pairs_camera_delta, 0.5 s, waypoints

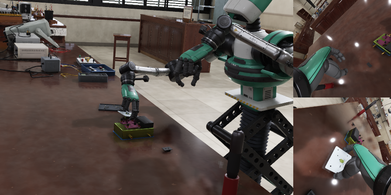R -83 80 1688, -26 95 16, 44 27 -86, 80, tips 15 -1 125, 24 96 125, 7 92 125, -10 40 62, -21 40 56. L 136 -51 1242, -8 96 26, 93 -2 36, 31, tips 15 -24 124, 24 -69 125, 6 -70 125, -10 -41 66, -21 -39 60. Base. Camera 540, 8 -96 -26

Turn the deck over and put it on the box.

R: position x=+0 y=+0 z=+0 grip=-15 thumb thumb_x=+0 thumb_y=+5 thumb_z=+1 index index_x=+0 index_y=-5 index_z=+1 middle middle_x=+0 middle_y=-1 middle_z=+0 ring ring_x=+0 ring_y=+2 ring_z=-3 little little_x=+0 little_y=+1 little_z=-3 | L: position x=+0 y=+0 z=+0 grip=+1 thumb thumb_x=+0 thumb_y=+0 thumb_z=+0 index index_x=+0 index_y=+0 index_z=+0 ring ring_x=+0 ring_y=+0 ring_z=-1 little little_x=+0 little_y=+0 little_z=-1 | base forward=+0 left=+0 turn_left=+0.0
